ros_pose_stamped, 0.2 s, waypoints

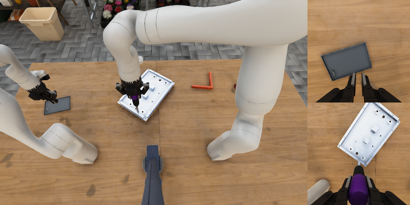R 257 74 252, 2 1 -100, 0 -100 -1, 31. L 337 547 89, -4 -11 -99, -5 -99 11, 12. Camera -94 -2 808, 49 -1 -87, -2 -100 0
right_pose: {position: {x: 0.2566, y: 0.0738, z: 0.2523}, orientation: {x: -1.000, y: -0.001, z: -0.010, w: 0.004}}
right_gripper: {position: 0.0307}
left_pose: {position: {x: 0.3370, y: 0.5468, z: 0.0889}, orientation: {x: 0.998, y: -0.026, z: -0.020, w: 0.057}}
left_gripper: {position: 0.0122}

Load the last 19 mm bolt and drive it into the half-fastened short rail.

right_pose: {position: {x: 0.2566, y: 0.0739, z: 0.2533}, orientation: {x: -1.000, y: 0.000, z: -0.010, w: 0.005}}
right_gripper: {position: 0.0005}
left_pose: {position: {x: 0.3271, y: 0.5902, z: 0.0790}, orientation: {x: 0.998, y: 0.058, z: -0.015, w: -0.020}}
